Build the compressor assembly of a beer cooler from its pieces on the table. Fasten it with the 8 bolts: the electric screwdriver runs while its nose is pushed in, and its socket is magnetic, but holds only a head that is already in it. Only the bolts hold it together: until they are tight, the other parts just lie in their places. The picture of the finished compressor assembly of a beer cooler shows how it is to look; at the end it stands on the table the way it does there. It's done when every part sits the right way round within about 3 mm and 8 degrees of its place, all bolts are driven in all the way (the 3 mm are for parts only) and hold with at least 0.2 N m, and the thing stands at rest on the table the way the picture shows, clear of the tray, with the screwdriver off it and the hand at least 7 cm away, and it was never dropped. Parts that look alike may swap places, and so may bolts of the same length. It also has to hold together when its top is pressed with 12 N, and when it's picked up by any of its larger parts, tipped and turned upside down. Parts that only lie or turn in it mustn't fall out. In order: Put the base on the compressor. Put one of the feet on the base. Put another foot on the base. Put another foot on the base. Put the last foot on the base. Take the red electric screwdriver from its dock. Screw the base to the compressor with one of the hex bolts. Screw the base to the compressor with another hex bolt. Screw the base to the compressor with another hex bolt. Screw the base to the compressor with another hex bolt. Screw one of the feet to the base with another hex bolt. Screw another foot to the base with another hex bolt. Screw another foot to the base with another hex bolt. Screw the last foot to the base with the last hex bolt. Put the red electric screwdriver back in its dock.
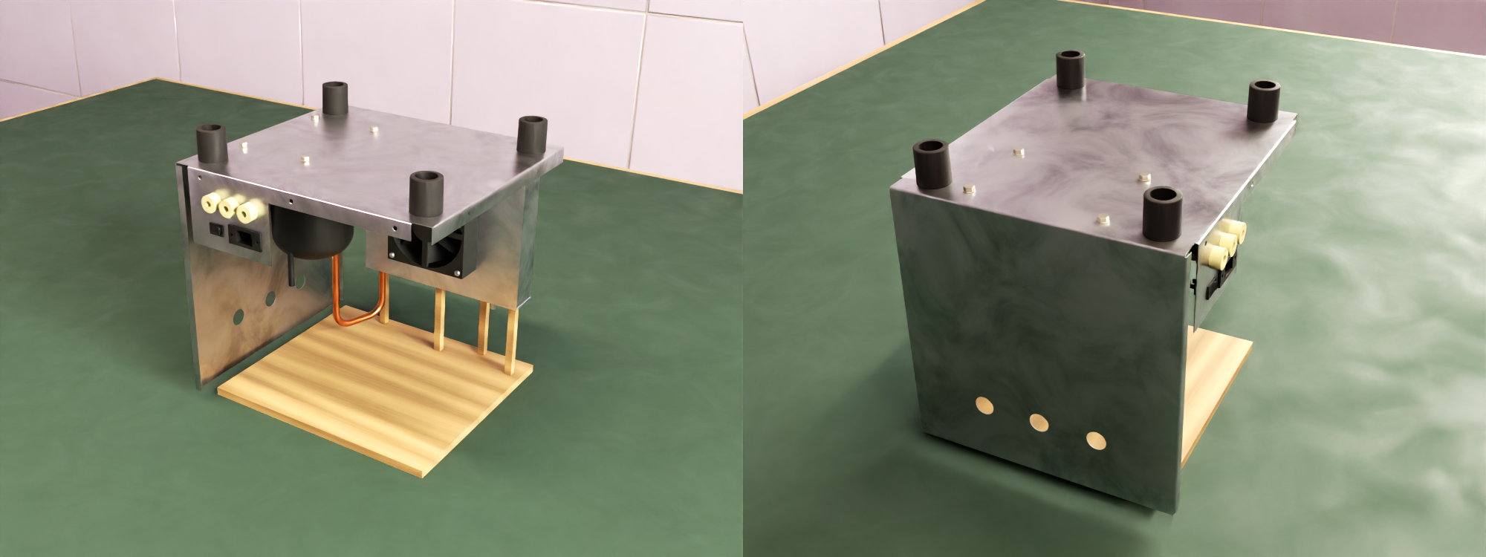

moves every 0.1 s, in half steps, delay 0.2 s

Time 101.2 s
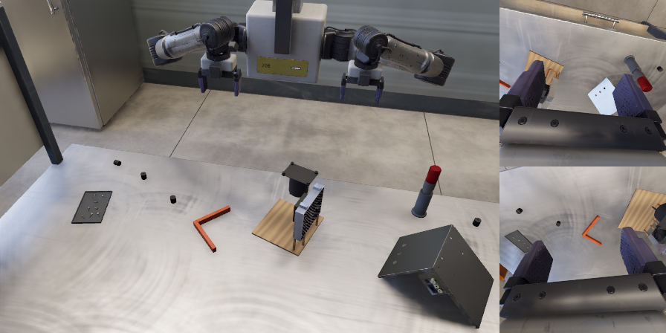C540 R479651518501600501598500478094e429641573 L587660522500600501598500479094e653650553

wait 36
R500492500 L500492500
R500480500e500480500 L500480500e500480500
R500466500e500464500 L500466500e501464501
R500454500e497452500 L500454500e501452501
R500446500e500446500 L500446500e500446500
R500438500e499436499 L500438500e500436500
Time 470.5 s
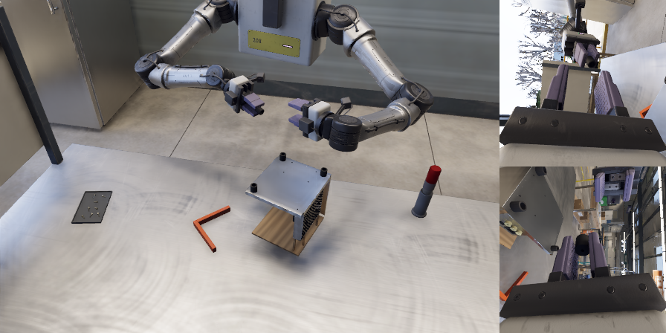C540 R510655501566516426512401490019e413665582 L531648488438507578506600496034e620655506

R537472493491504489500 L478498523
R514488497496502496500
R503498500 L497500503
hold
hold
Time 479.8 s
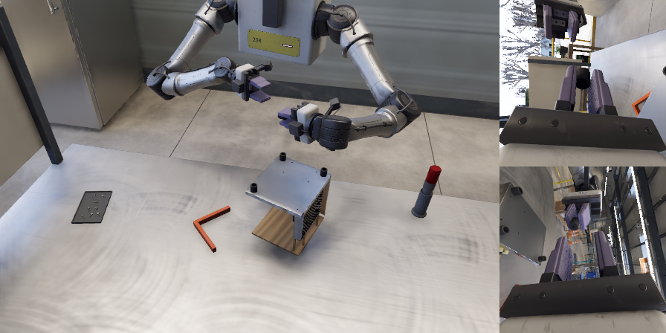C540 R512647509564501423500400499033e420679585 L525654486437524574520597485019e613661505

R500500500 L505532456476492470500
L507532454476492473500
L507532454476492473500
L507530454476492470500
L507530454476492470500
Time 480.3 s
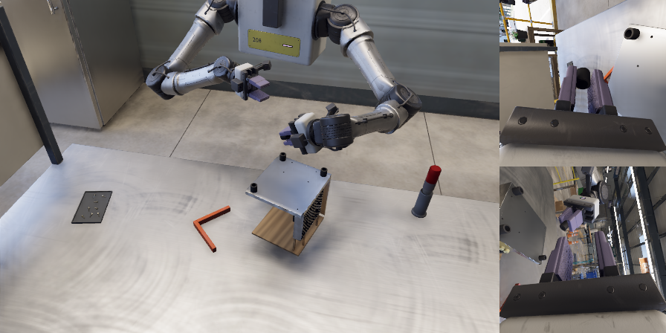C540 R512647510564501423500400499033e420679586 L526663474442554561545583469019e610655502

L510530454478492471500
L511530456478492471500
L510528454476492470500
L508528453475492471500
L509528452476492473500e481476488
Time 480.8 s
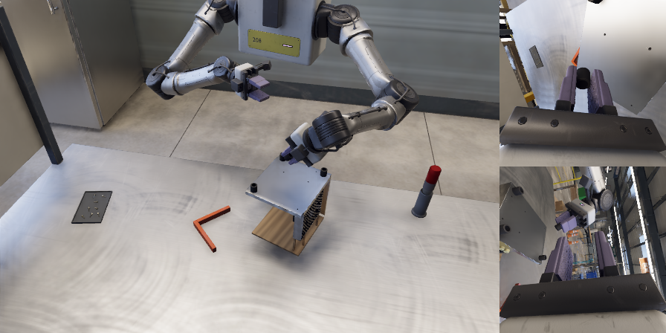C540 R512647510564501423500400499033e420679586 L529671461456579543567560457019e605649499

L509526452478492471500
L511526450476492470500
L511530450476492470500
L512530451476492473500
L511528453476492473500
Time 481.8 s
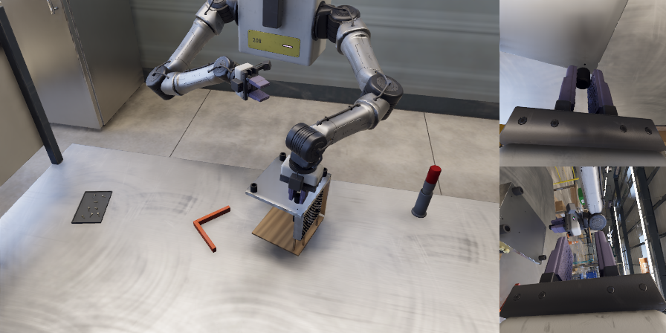C540 R512647510564501423500400499033e420679586 L533686438497600504589504455019e591643494

hold
hold
hold
hold
hold
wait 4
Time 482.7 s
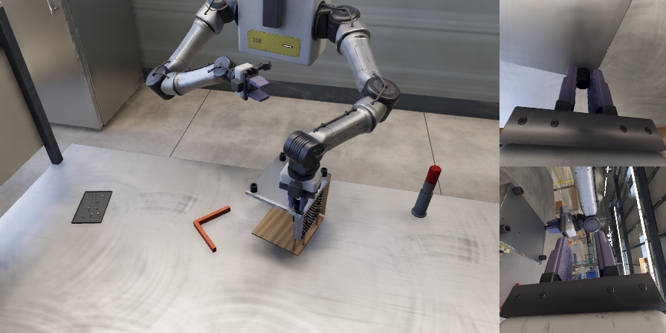C540 R512647510564501423500400499033e420679586 L534691437500600501590501456019e591645495

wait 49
L500504500
L500506500
L499508501
hold
L500502500
hold
hold
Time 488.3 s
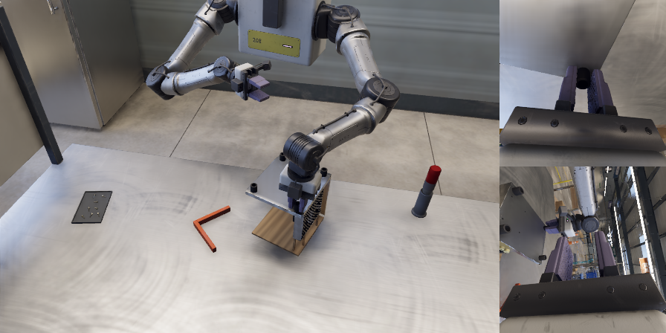C540 R512647510564501423500400499033e420679586 L534693437500600501590501456019e591646495

hold
hold
hold
hold
hold
L500500500500500500515
L500500500500500500512
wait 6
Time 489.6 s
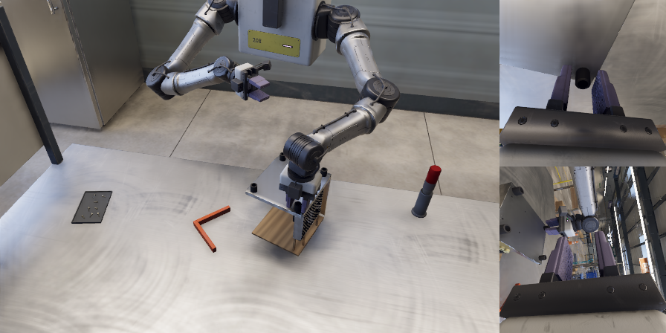C540 R512647510564501423500400499033e420679586 L534693437500600501590501456031e591646495

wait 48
L500488500
L499466501500500500505
L513456512
L538462530500500500511
L560478547
L573492559500500500518e599494526
L580500566
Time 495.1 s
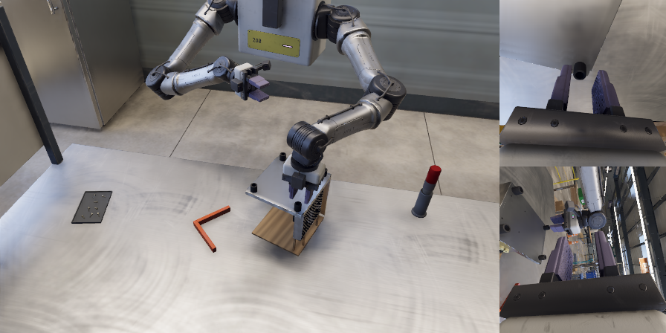C540 R512647510564501423500400499033e420679586 L537685440500600501590501456031e597643495

L586502569500500500525
L588502570
L586500572503500500519
L583498569
L582498568
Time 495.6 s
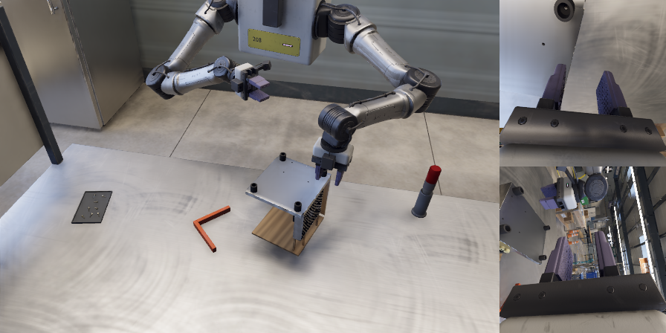C540 R512647510564501423500400499033e420679586 L558684456500600500590500456048e624642504

L583500566500500500500
L583502566
L572500555
L553498540
L529498524
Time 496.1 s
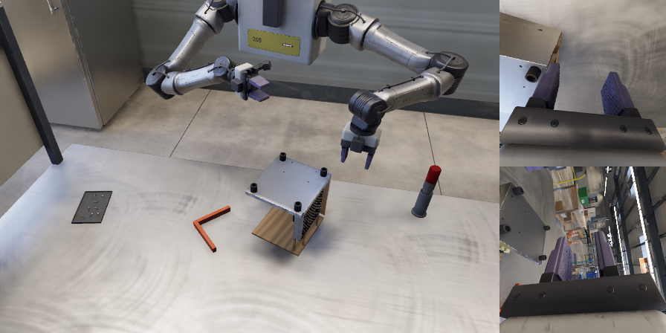C540 R512647510564501423500400499033e420679586 L580684474500600500590500456058e647636521

L512498511
hold
hold
hold
hold
hold
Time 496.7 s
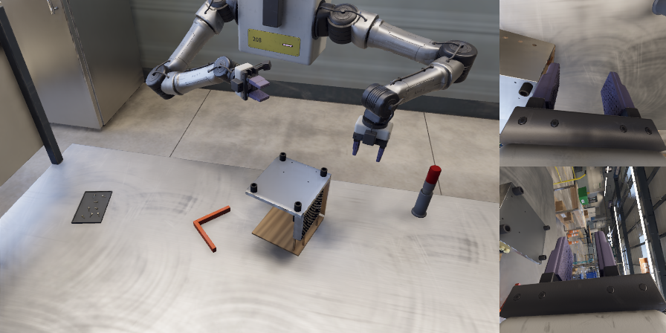C540 R512647510564501423500400499033e420679586 L588683480500600500590500456058e654632528

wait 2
B501500502
B507502511
B516504525
B526506540
B535508553
B542508563
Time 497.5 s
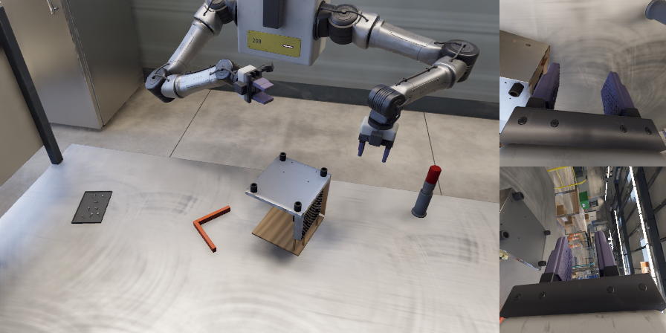C540 R516647505568501426500400499033e421679580 L594684479500600500592500460058e656632529

B548506570
B550504574
B551502575
B549499573
B545497566
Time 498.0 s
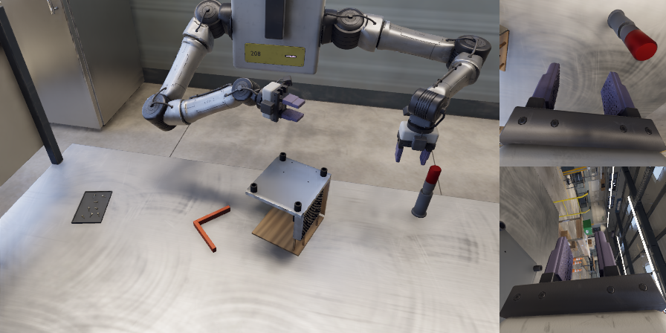C540 R539647481583501445500400499033e428679533 L620684474500600500599500484058e668632538

B538496557
B530495546
B520495533
B511497518
hold
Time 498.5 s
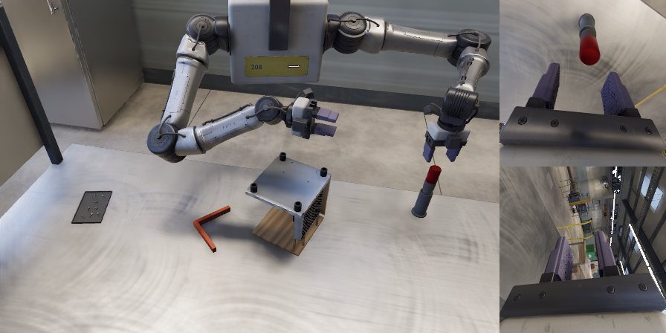C540 R558647465593500464500400500033e440679490 L640683476500600500600500505058e673632550

hold
hold
hold
hold
hold
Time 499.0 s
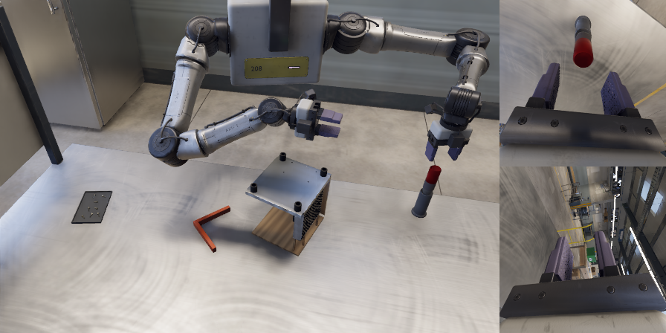C540 R560647465594501466500400499033e442679485 L641684477500600500600500507058e673632552

hold
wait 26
L500502500
L501518501
L503540503
L502560504
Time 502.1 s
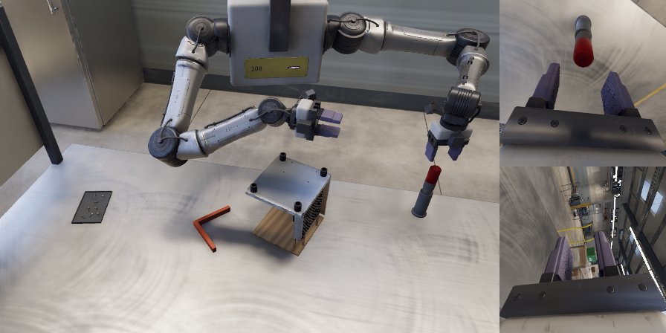C540 R560647465594501466500400499033e442679485 L641684477500600500600500507058e673632552

L499570504
L499572501
L500566500
L500550500
L500534500
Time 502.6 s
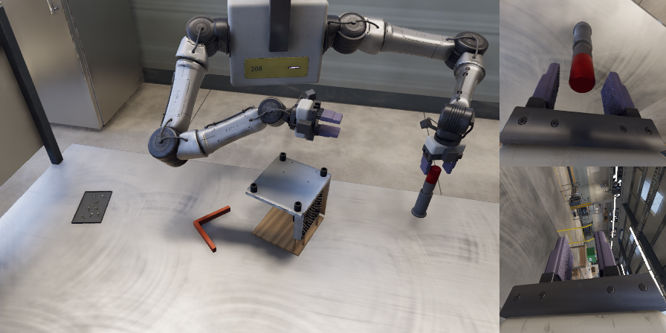C540 R560647465594501466500400499033e442679485 L641697478500600500600500507058e673635551

L499526499
L499522499
L500514500
hold
L500500500
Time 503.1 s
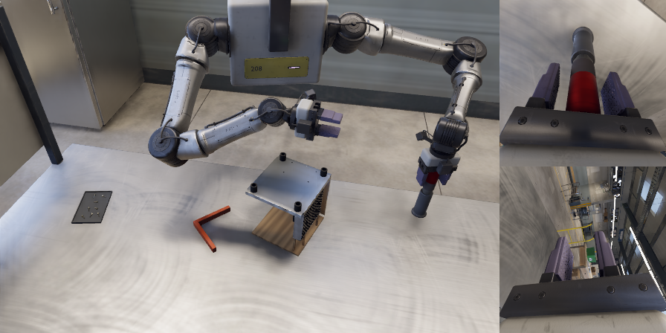C540 R560647465594501466500400499033e442679485 L641708477500600500600500507058e672639549

L500500500
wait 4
L500500500500500500460
L500500500500500500460
L500500500500500500460
hold
L500500500500500500460
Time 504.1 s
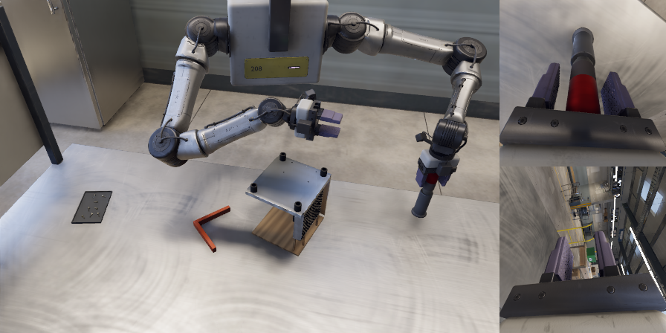C540 R560647465594501466500400499033e442679485 L641709478500600500600500507058e672639549

L500500500500500500460
L500500500500500500466
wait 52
R497502500500500500503 L500498500
R487508502499498507500 L499486499
R472518504495498517497 L499468499
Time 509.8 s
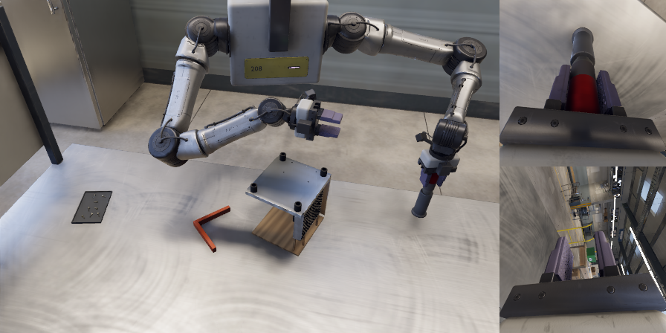C540 R560647465594501466500400499033e442679485 L641709478500600500600500507034e672639549

R455528505491496524500 L499450499
R442536507490494532493 L500438497
R435538508491492536500 L501420499
R432538508491490536500e422410493 L499404499
R430540508491490536500 L480406495
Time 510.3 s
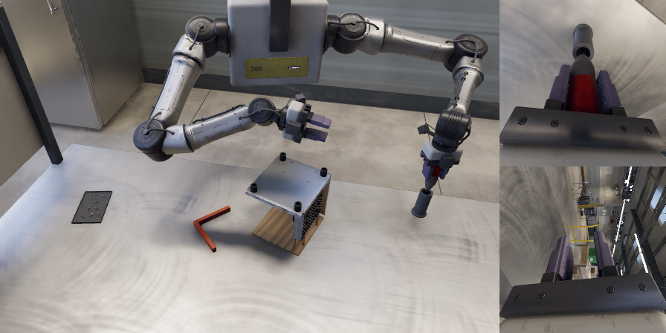C540 R551653466594514468517402505029e430670483 L641700477500600500600500507034e673636550

R424540509494488536496 L456424486
R423542510496486537500 L427450476
R421540509494486536500 L410466468
R421542512496484534500e446418521 L401474466e475524415
R420544516498482534497 L400478467
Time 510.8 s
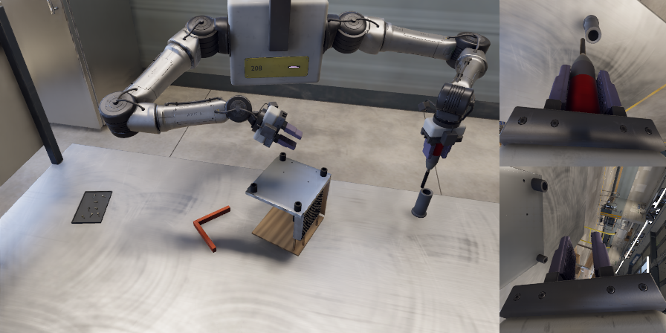C540 R532663469587542475546413514025e411648484 L632680475500600500600500507034e672634546

R416544515498480534500 L397478467
R410544515498480534500 L395478466
R406544514498478534500 L398476466
R404544512500478533496 L401474468e444506410
R403544514500476530500 L401472468e444484413
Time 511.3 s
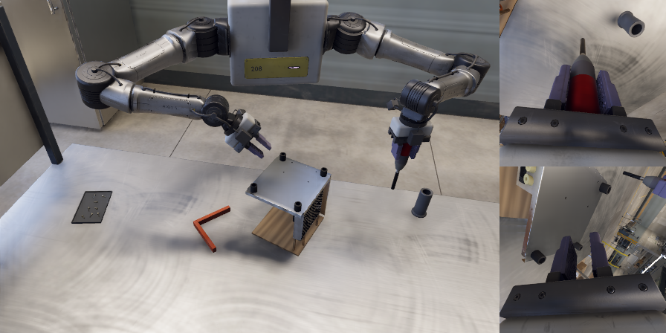C540 R510674473574566486567431525022e397630492 L605674467500600500600500507034e663640522

R402546515501474528500 L398474469e440470415
R397546517501474528500 L401476468e436472419
R396544515501474528496 L404476468e436464427
R400542517501472525500 L407476468
R403540517501470523500 L407472465e424474435
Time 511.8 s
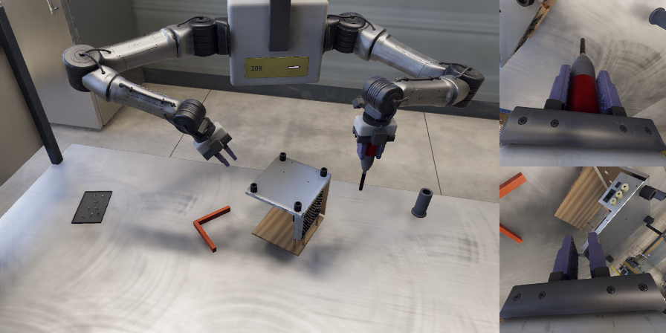C540 R484686477555584500576450541018e386625506 L579667459500600501600500507034e647637500

R399540515501470523500 L404474466e421468441
R395538517501470523497 L401476468e417456445
R393536516499468521500 L398476469
R395538517499466518500 L397478470
R397538517499466516500 L397476470e402480459
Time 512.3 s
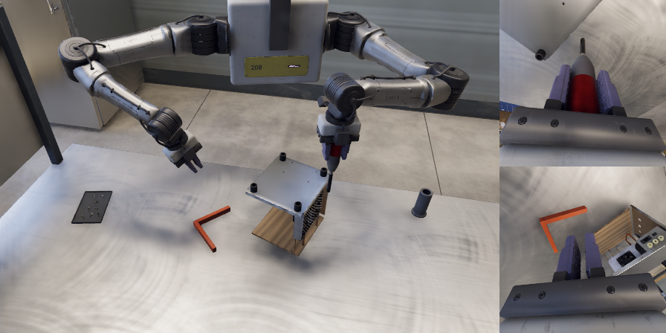C540 R457696482535593513571465561011e378625519 L553661451500600501600499507034e626628483

R397538514498466514500 L398474469
R396534513496466513500 L401474468
R393530513496464513503 L398472469
R391532511495464512500 L398474469
R391534511493464510500 L400474467
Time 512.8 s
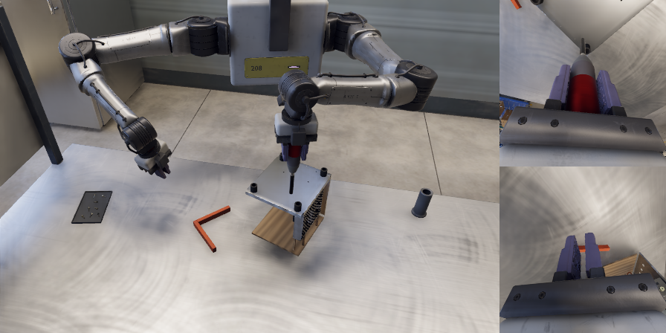C540 R430706486516597519553475581011e373627534 L526655443501600501600499507034e600623473

R396532513493462507500 L404474466e388472500
R400528511492462506496 L410474468
R406528511490464505500 L427478476
R408528511489464503500 L447482484501502501500
R411528508489464500505 L474490490
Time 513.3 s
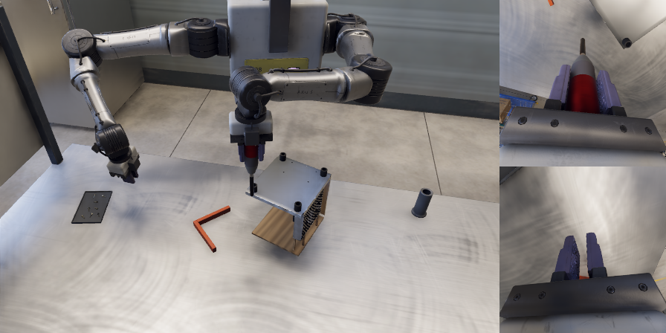C540 R402715490503599517525483595014e370629547 L500649435501600501600499507034e570617472

R414526508487464499500 L491496495499500501500
R415524506487464499500
R420522507487466499500 L501500499500500500500
R434516504487474499500
R453510503490482499500 L500498500
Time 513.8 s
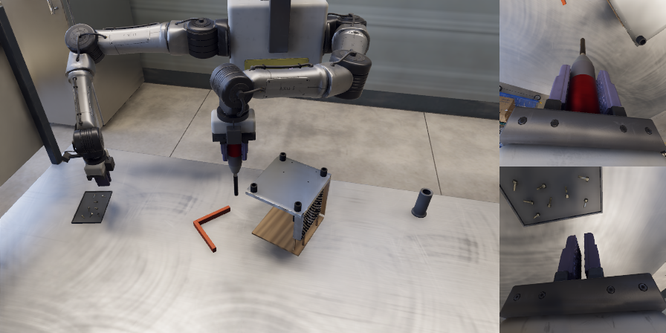C540 R379722493498600506492494600009e370629556 L493647433500600501600500506034e561615474

R476506500494490500500
hold
hold
R501500499500500500500
hold
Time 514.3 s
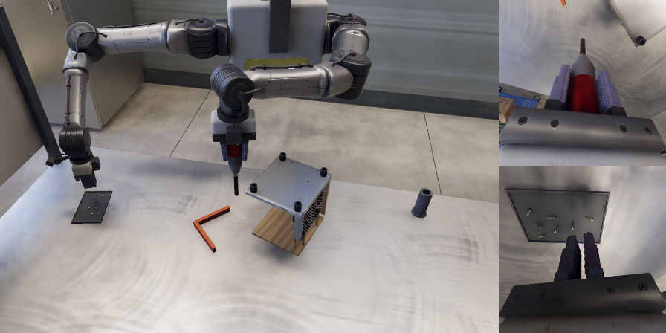C540 R368724494498600499478501597009e370628558 L493647433500600501600500506034e561615474

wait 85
R500496500
R503484500500504500500
R501478499499512499500
R500488500499522499500
R497500500499532499500
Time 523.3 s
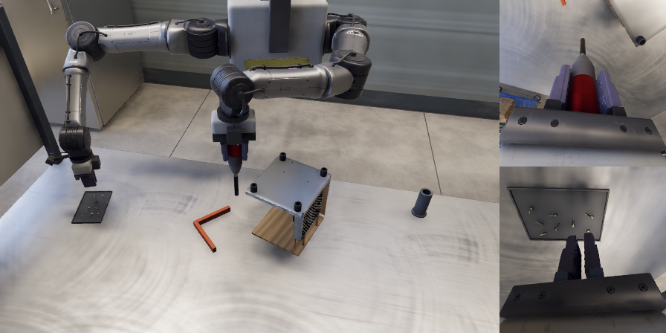C540 R368722494498600499480501598009e370628559 L493647433500600501600500506034e561615474

R499506499500536500500
R500506497500536500500
R497504497499536499500
R496504499499538499500
R497506500499538499500
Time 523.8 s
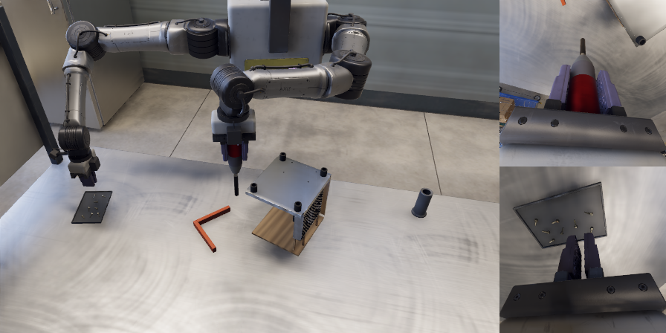C540 R368723494499600498509502600009e370628560 L493647433500600501600500506034e561615474

R499506499499536499500
R499506499499536499500
R499504499500538500500
R499504499500538500500
R497504497499536499500
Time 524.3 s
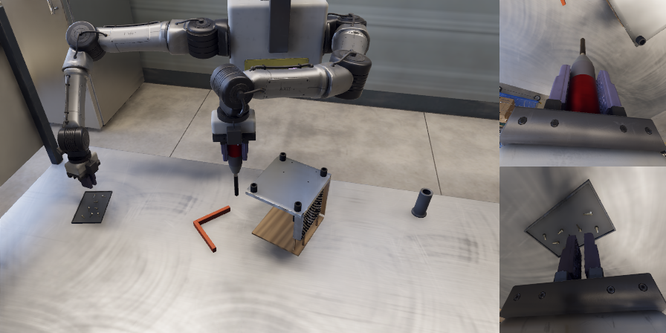C540 R367724493499600498543503590009e370628559 L493647433500600501600500506034e561615474

R497506497499536499500
R496506499499536499500
R496504499499536499500
R497504500499538499500
R499504499500538500500
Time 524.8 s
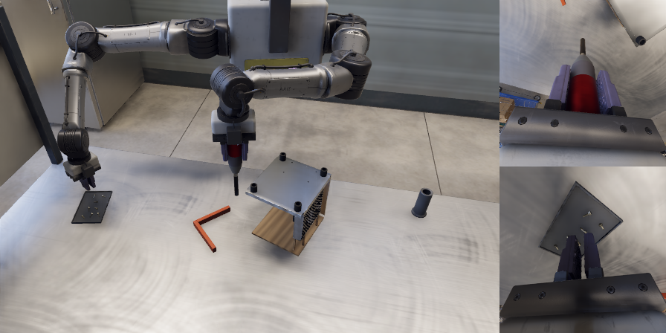C540 R366725493500600497570503571009e370628558 L493647433500600501600500506034e561615474

R499504499500536500500
R497504497499536499500
R497506500499536499500
R497506500499536499500
R499504499500536500500
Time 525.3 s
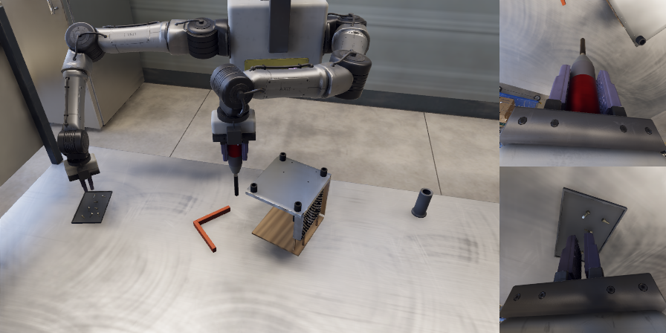C540 R366726493499600496590502543009e370628557 L493647433500600501600500506034e561615474

R497504497500538500500
R497504497499538499500
R497504500499538499500
R497504500497536500500
R497506500499536501500
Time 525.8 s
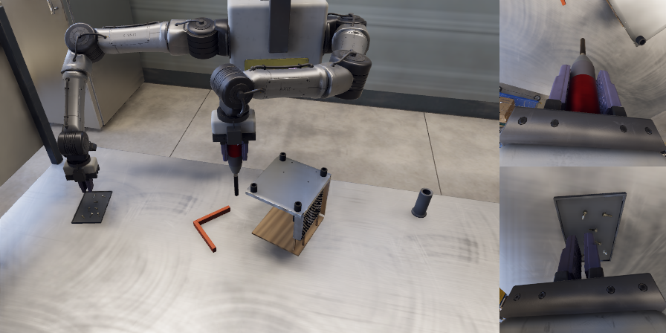C540 R365728492499600496600501510009e370628556 L493647433500600501600500506034e561615474

R497506497500536500500
R497504497499536499500
R497502497499536499500
R497504500499536499500
R497508500499532499500
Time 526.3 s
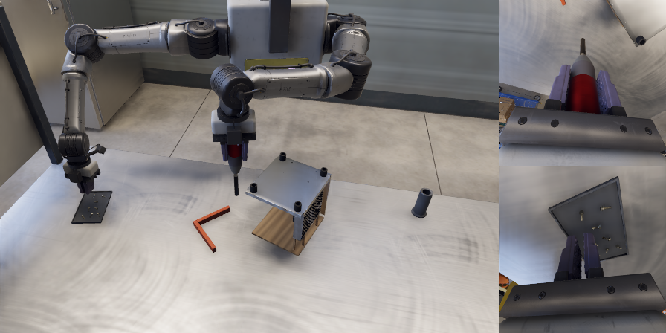C540 R364729492498600495598501480009e370628555 L493647433500600501600500506034e561615474

R499520499500522500500
R500528497500510500500
R501520499
hold
hold
